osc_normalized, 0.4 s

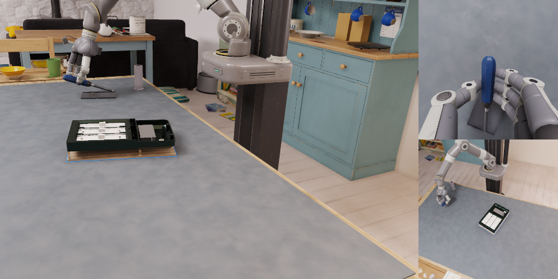R 625 -305 87, 32 8 -94, 13 -99 -4, 21, tips 0 -24 176, 30 20 178, 0 20 178, -30 21 177. Base. Camera 808 1403 490, -40 -84 -37, -91 41 5

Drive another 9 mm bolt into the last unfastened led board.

[-0.001, 0.505, 0.131, 0.202, 0.012, 0.349, 0.92, 0.000, 0.000, 0.000, 0.000, 0.000, 0.000, 0.000, 0.000, 0.000, 0.000, 0.000, 0.000, 0.000, 0.000, 0.000]
